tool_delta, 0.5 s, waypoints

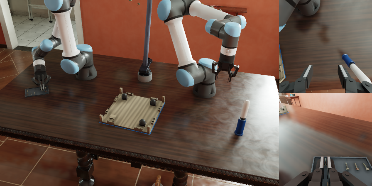R -631 1037 1600, 25 52 -82, -95 -1 -30, 6. L 448 799 1325, 0 100 0, 94 0 -33, 56. Camera 1075, 0 56 83, 100 -1 0

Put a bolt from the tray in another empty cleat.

R560432533511481493494 L500500500
